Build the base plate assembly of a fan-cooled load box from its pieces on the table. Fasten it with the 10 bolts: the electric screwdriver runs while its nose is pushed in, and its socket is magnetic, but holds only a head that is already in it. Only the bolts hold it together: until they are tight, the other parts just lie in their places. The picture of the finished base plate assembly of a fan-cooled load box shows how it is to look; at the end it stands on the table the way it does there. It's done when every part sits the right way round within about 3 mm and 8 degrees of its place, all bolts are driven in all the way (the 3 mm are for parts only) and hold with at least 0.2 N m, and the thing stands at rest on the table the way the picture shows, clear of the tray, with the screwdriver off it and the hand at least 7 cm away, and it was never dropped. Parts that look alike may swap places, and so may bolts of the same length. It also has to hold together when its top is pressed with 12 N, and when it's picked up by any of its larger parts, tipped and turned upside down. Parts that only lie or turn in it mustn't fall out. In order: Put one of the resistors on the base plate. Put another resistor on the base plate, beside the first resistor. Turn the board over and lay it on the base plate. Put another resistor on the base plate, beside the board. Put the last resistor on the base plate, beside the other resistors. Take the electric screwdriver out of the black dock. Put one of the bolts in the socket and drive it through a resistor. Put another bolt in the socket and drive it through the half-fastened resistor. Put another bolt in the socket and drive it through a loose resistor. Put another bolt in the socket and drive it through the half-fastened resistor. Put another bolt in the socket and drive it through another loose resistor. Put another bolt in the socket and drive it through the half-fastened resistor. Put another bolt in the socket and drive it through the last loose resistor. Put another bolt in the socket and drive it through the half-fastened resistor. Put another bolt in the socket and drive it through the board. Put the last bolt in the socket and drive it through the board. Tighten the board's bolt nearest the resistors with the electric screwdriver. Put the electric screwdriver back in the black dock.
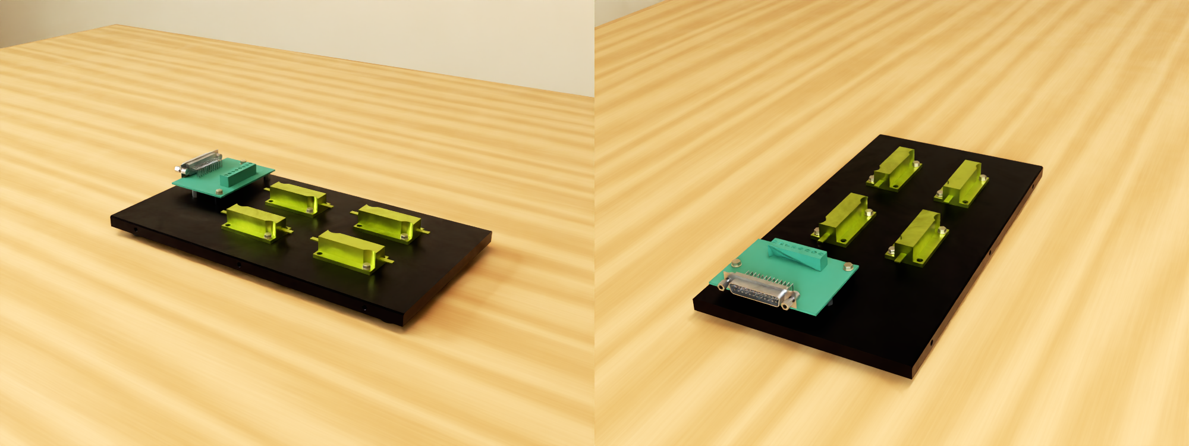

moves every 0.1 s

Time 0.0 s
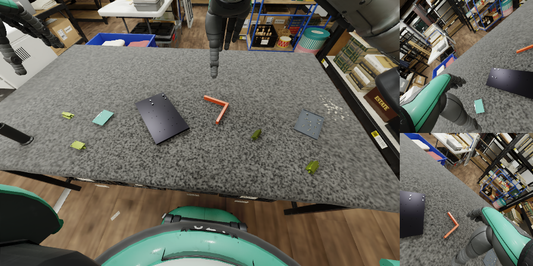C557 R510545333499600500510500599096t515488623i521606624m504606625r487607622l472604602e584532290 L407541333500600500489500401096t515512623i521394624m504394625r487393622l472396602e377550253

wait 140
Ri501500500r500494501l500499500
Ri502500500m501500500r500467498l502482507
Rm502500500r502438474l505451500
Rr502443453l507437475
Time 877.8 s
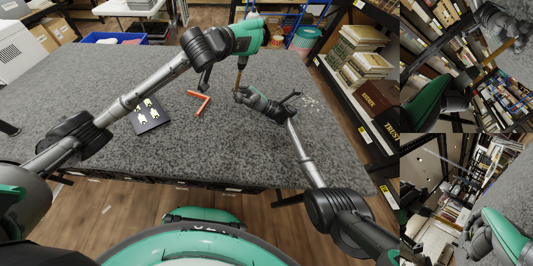C557 R530587347407475473473497596000t518539605i519555607m507545562r489543556l478542551e577592254 L533544362518505598402490518000t534436603i520460566m505462566r490465562l477467558e430569291

R500500499t500496501i499505501m500499506r500499504l500499503
R500501499r500498507l501498505
R503501500m499500506l501499503 L498498500
R508501501m499500506r500500504l501498504 L496495500r500493492
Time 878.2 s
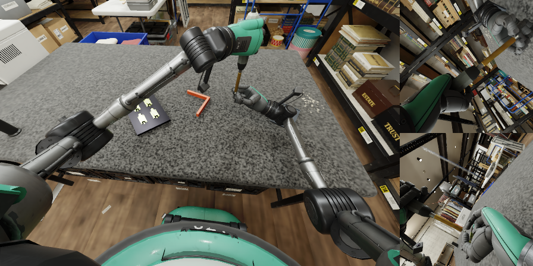C557 R530587347407475473473497596001t518535606i518559608m507544569r490541562l478540556e577592254 L533544362518505598402490518000t534436603i520460566m505462566r490465562l477467558e430569291

R515502504500500499500m500500502r500500502 L488493502
R521504506498502498500m500500502r500500502l500499503 L479492505i502492492
R528506507495505495500m500500502e518494498 L467494509500498500500
R532509506492508491500r500500502 L458496511499495500500r499493493
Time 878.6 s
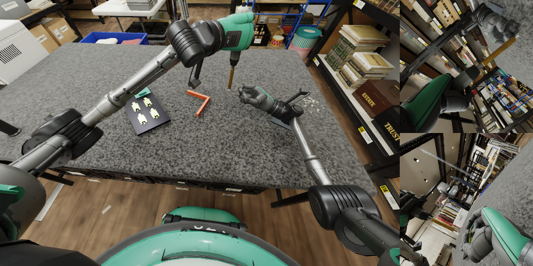C557 R538589349406477476475501597002t518534606i518560608m506543572r490541565l478539559e580590255 L525542365517504598402490517000t534436603i521460566m505462566r491465561l478467558e423567290

R533511504488511486500m500500502r500499501 L451500512499492501500
R531511503485515483500 L447502510499489501500l500492489
R530511503483517481500 L446505511500487500500
R530511503482519480500 L447507512500486500500i500492493
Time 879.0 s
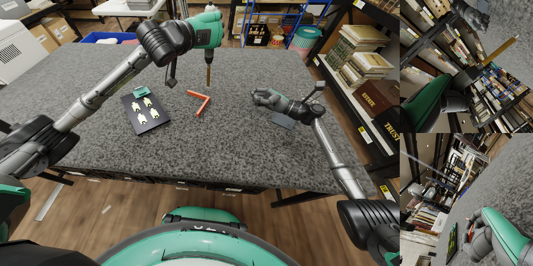C557 R551595352400496497496523597002t518535606i518560608m506543574r490540566l478539559e593588245 L504543369503505600401490504000t534436603i521460566m505462566r491465561l478467558e411567284

R530511504481519479500 L448508514499485500500
R529511503481519479500 L448508514499485500500m501492494
R528510504481519480500 L449509514499485500500
R528509504481519480500 L450512514500485500500
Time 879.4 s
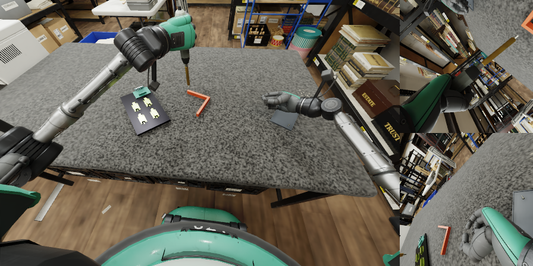C557 R563601354406527520531544585002t518535606i518560608m506543574r490540566l478539559e609578239 L482547375484505599402490484000t534436603i520460566m506461566r491465561l478467558e403568278

R529508505480519479500 L451516514500485500500r499493493
R530509505480519479500 L451521514499486501500m500493493
R529510506481519479500 L453523515499486501500m499493493
R527511506481519479500 L454523517500486500500
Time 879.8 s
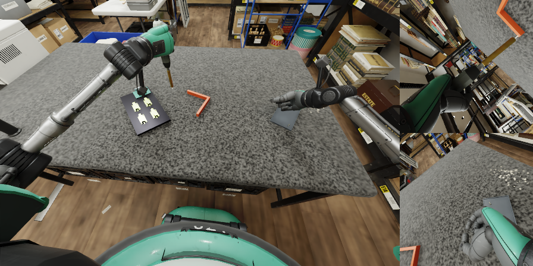C557 R575606357425558531563549560002t518535606i518560608m506543574r490540566l478539559e614569243 L462554380465505594407489466000t534436603i520460566m506461566r491465561l478467558e399570271

R526511508480519479500 L454523516500486500500
R526512510480519479500 L452525514499486500500
R525512510480519479500 L451525514499488500500
R523512509480519479500 L452524515500491500500
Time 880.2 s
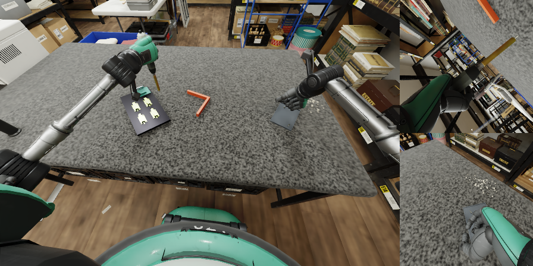C557 R587612361454584528588539528002t518535606i518560608m506543574r490540566l478539559e607567256 L442564386449505586414489450000t534436603i520460566m505461566r490465561l478467558e398574267

R523512508480519479500 L456523514500494500500i501492492
R523513508480519479500 L462524512499496500500
R521513506482517481500 L471521508
R518512505484515483500 L480518505
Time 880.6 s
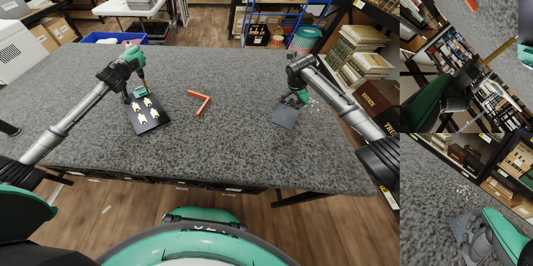C557 R598617363485598513599516496002t518535606i518560608m506543574r490540566l478539559e593563273 L426574391443505582418488444000t534436603i520460566m505461566r490465561l478467558e397574264

R514510504487512487500 L488513502500500499500
R509506503491508491500 L495508500
R504502500495504495500 L499505499
hold
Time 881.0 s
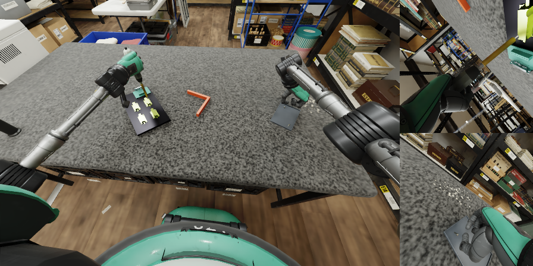C557 R604620364499600501599501483002t518535606i518560608m506543574r490540566l478539559e579557283 L423579392444505582418489444000t534436603i520460566m505461566r490465561l478467558e397576262

R499500499499501499500
hold
hold
hold
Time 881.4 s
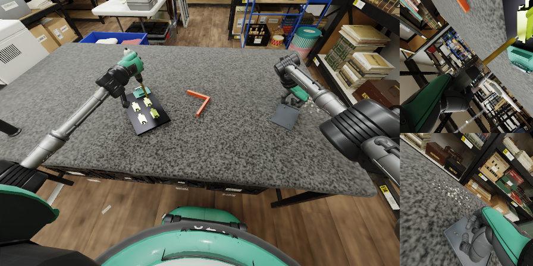C557 R603620364500600500598500482002t518535606i518560608m506543574r490540566l478539559e578557284 L423579392443505582418489444000t534436603i520460566m505461566r490465561l478467558e397576262

hold
hold
R500500499
hold
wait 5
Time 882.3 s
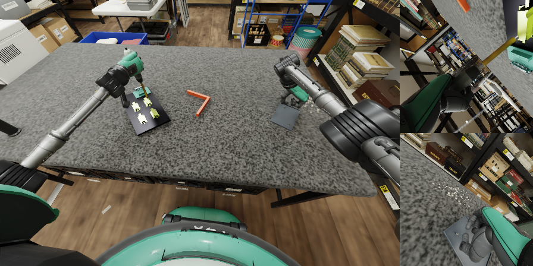C557 R603620364500600500598500482002t518535606i518560608m506543574r490540566l478539559e578557284 L423579392443505582418489444000t534436603i520460566m505461566r490465561l478467558e397576262

hold
L500500499
L500502499
L500503499r499493494
L500503499
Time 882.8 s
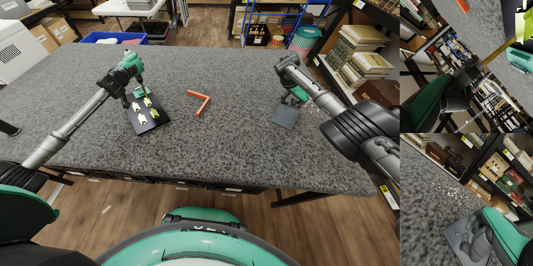C557 R603620364500600500598500482002t518535606i518560608m506543574r490540566l478539559e578557284 L423580392444505582418489444000t534436603i520460566m505461566r490465561l478467558e397576262

L500502499
L500501499
L500501499
hold
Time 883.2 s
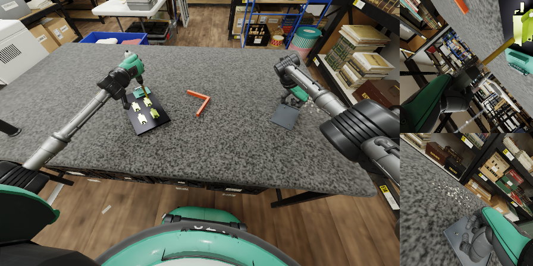C557 R603620364500600500598500482002t518535606i518560608m506543574r490540566l478539559e578557284 L423581392444505582418489444000t534436603i520460566m505461566r490465561l478467558e398577262

hold
Lr499493493
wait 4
L501500499
hold
L501501499
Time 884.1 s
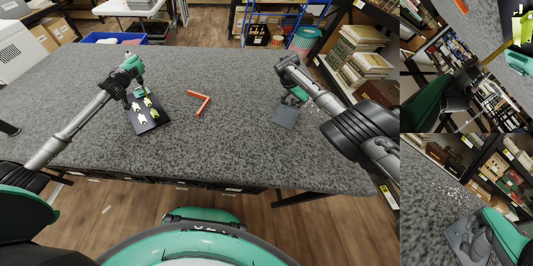C557 R603620364500600500598500482002t518535606i518560608m506543574r490540566l478539559e578557284 L423581392443505582418489444000t534436603i520460566m505461566r490465561l478467558e398577262

L500501499
L500502500
L499502501
L499502501
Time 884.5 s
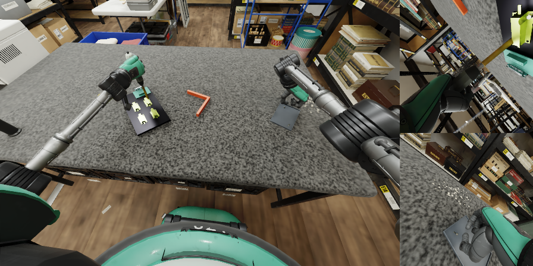C557 R603620364500600500598500482002t518535606i518560608m506543574r490540566l478539559e578557284 L423582392443505582418489444000t534436603i520460566m505461566r490465561l478467558e398578262

L499504501m500493493
L499505501
L499505501l501493489
L499504500
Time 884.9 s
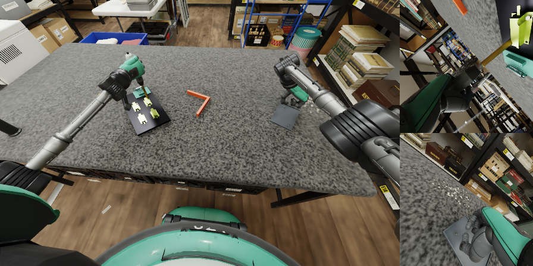C556 R604615368500600500598500482002t518535606i518560608m506543574r490540566l478539559e578552288 L424578396444506582417489445000t534436603i520460566m505462566r490465561l478467558e399573266

L499504500
hold
hold
Lr500493493
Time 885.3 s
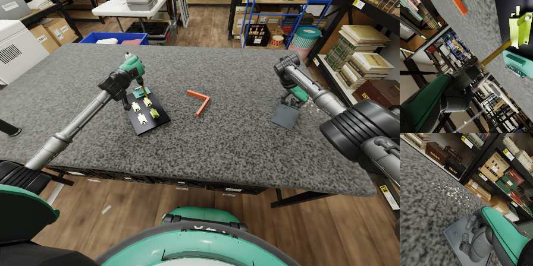C556 R604615368500600500598500482002t518535606i518560608m506543574r490540566l478539559e578552288 L423578396444507582417489445000t534436603i520460566m505462566r490465561l478467558e399573266

hold
hold
L500504500
L500505500
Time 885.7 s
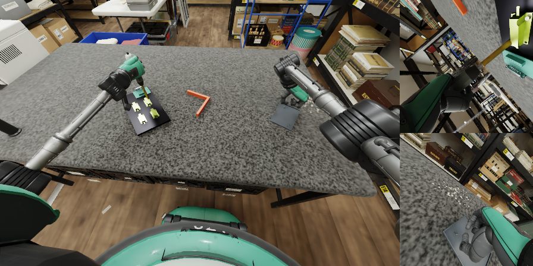C556 R604615368500600500598500482002t518535606i518560608m506543574r490540566l478539559e578552288 L423578396444507582417489445000t534436603i520460566m505462566r491465561l478467558e399573266

Lr499493493l500493489
hold
hold
hold
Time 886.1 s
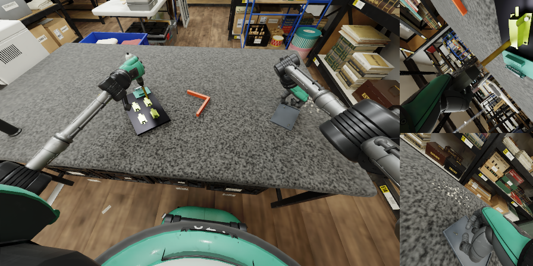C556 R604615368500600500598500482002t518535606i518560608m506543574r490540566l478539559e578552288 L423579396444507582417489445000t534436603i520460566m505462566r491465561l478467558e399573266

hold
L500505500
hold
hold
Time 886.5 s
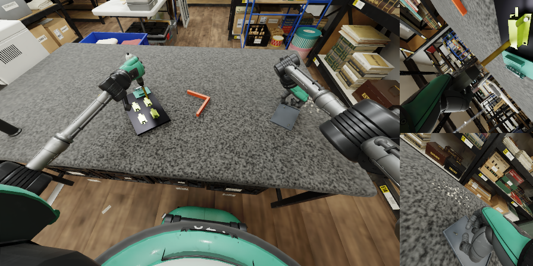C556 R604615368500600500598500482002t518535606i518560608m506543574r490540566l478539559e578552288 L423579396444507582417489445000t534436603i520460566m505462566r491465561l478467558e399573266

L500505500
L500506500
hold
hold
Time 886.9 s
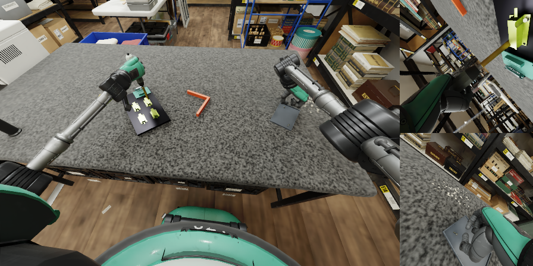C556 R604615368500600500598500482002t518535606i518560608m506543574r490540566l478539559e578552288 L423579396444506583417489445000t534436603i520460566m505462566r491465561l478467558e399573266

hold
hold
L500506500i501492493
hold
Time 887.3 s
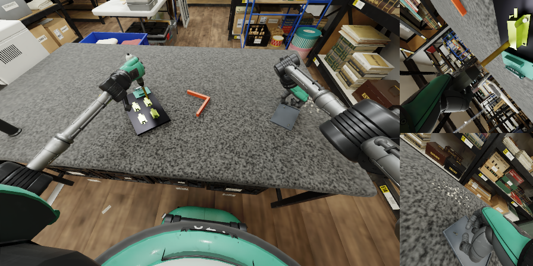C556 R604615368500600500598500482002t518535606i518560608m506543574r490540566l478539559e578552288 L424579396444506583417489445000t534436603i520460566m505462566r491465561l478467558e399573266

hold
hold
hold
L499506500
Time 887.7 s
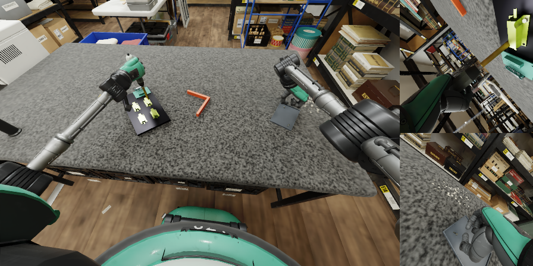C556 R604615368500600500598500482002t518535606i518560608m506543574r490540566l478539559e578552288 L424579396444507583417489445000t534436603i520460566m505462566r491465561l478467558e399573266

hold
hold
hold
L500506500
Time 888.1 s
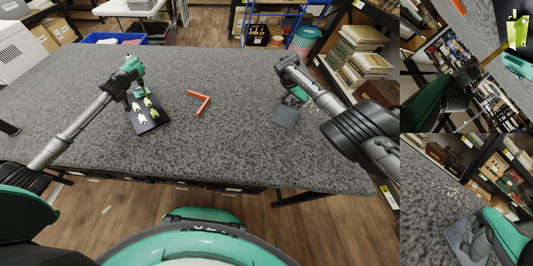C556 R604615368500600500598500482002t518535606i518560608m506543574r490540566l478539559e578552288 L423580396444507583417489445000t534436603i520460566m505462566r491465561l478467558e399573266

hold
Ll501493490
hold
L500506500
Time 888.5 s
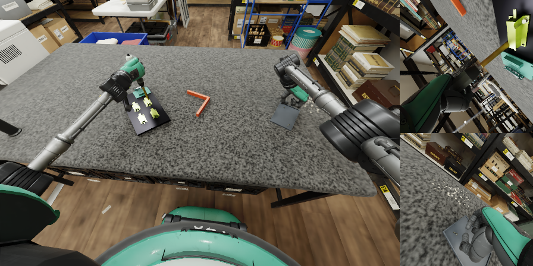C556 R604615368500600500598500482002t518535606i518560608m506543574r490540566l478539559e578552288 L423580396444507582418489444000t534436603i520460566m505462565r491465561l478467558e399574266

Li500492493
Lm500492494
hold
hold
hold
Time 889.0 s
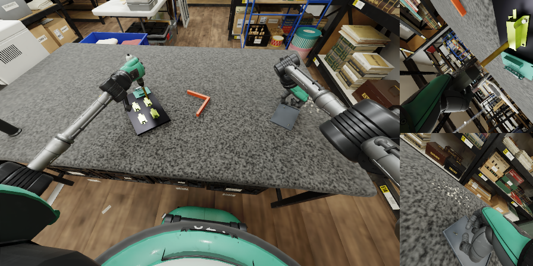C556 R604615368500600500598500482002t518535606i518560608m506543574r490540566l478539559e578552288 L423580397444507583417489445000t534436603i520460566m505462566r491465561l478467558e399574266

hold
hold
Li501492492
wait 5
Ll500493490
Li502492492m500493493
hold
hold
Lr499492494
hold
hold
hold
Li500492493
hold
Lr499493493
hold
hold
hold
Ll501493490
R500501501
R500504503
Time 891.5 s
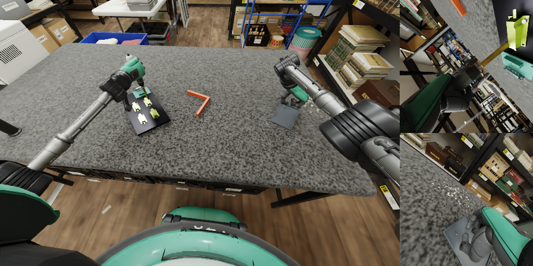C556 R604616368500600500598500482002t518535606i518560608m506543574r490540566l478539559e578552288 L423580396444507583417489445000t534436603i520460566m505462566r490465561l478467558e399574266

R500507505
R499510506
R499508504 Li501492492
R499505502
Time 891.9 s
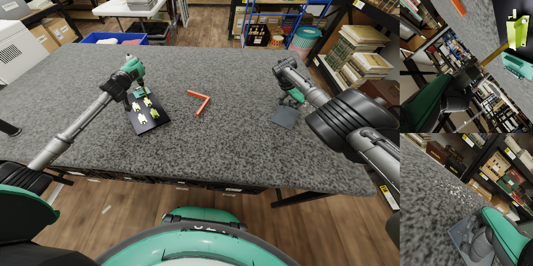C556 R604619369500600500598500482002t518535606i518560608m506543574r490540566l478539559e570549291 L423580396444507583417489445000t534436603i520460566m505462566r490465561l478467558e399574266

L500507500
Re501500500 L500506500
hold
hold
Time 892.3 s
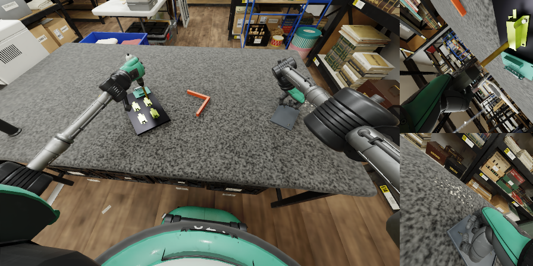C556 R604619369500600500598500482002t518535606i518560608m506543574r490540566l478539559e569548292 L423580396444507583417489445000t534436603i520460566m505462566r490465561l478467558e399573266

R499500501
hold
hold
hold
Lr500493493
hold
Li502492492
hold
hold
hold
hold
Lm499492493
Li500492493r499493493
hold
Ll500493491
hold
hold
hold
hold
Lm500492493l500493490
Li501492492
hold
Lm501493493
hold
hold
Lm500492493l501493490
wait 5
Ll500493489
hold
hold
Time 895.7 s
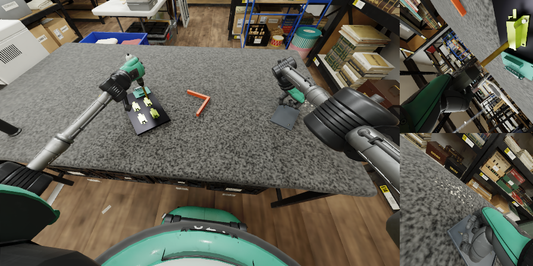C556 R604619369500600500598500482002t518535606i518560608m506543574r490540566l478539559e569548292 L423580396444507583417489445000t534436603i520460566m505462566r490465561l478467558e399573266

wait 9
Lm499493493
Ll501493489
hold
Li502492492
hold
hold
Li501492492m500493493
hold
hold
hold
hold
hold
Li500492492
Lm501493493
hold
hold
hold
hold
Ll500493490
hold
Lm500492493
hold
hold
Lm499492494
hold
hold
Li501492493
hold
Lm500493493
hold
hold
Lm500492493
Li502492492
Lm500493493
hold
